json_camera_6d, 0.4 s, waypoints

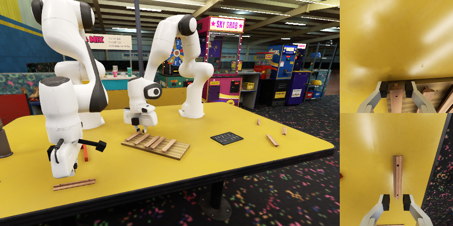R -313 178 541, -1 95 30, 29 29 -91, 22. L -159 94 931, 7 96 27, 90 6 -42, 29. Camera 401, 1 -95 -30
{"right": {"position": [-0.313, 0.178, 0.541], "rotation": [0.958, -0.080, 0.276, 0.287, 0.294, -0.912], "gripper": 0.022}, "left": {"position": [-0.159, 0.094, 0.931], "rotation": [0.423, -0.272, 0.864, 0.904, 0.058, -0.424], "gripper": 0.029}}

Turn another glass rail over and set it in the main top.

{"right": {"position": [-0.313, 0.178, 0.541], "rotation": [0.958, -0.080, 0.276, 0.287, 0.294, -0.912], "gripper": 0.022}, "left": {"position": [-0.154, 0.090, 0.940], "rotation": [0.432, -0.264, 0.862, 0.902, 0.138, -0.410], "gripper": 0.029}}
